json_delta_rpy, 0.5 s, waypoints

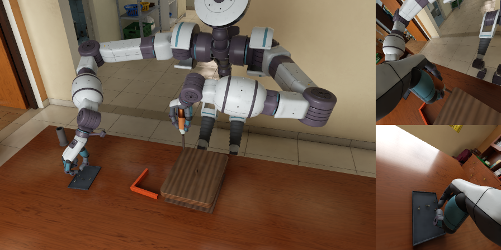R 696 -523 28, 0 0 -100, 90 -44 0, 0, tips 24 44 133, 27 73 135, 9 55 92. L 512 -80 237, 4 5 -100, 56 82 6, 24, tips 21 -35 153, 33 -80 154, 9 -78 154. Base. Camera 1537 259 971, -79 -24 -56, -28 96 -2

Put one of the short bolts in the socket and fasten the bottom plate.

{"right": {"position": {"x": -0.1, "y": 0.0, "z": 0.2}, "thumb": {"thumb_x": -0.2, "thumb_y": 0.3, "thumb_z": 0.1}, "index": {"index_x": -0.5, "index_y": -0.2, "index_z": -0.1}, "middle": {"middle_x": 0.0, "middle_y": 0.0, "middle_z": 0.1}}, "left": {"position": {"x": 3.7, "y": -0.6, "z": -6.8}, "grip": 0.08, "thumb": {"thumb_x": 2.0, "thumb_y": -22.0, "thumb_z": -7.0}, "index": {"index_x": -2.2, "index_y": 16.3, "index_z": -6.1}, "middle": {"middle_x": 0.0, "middle_y": 8.2, "middle_z": -3.2}}}
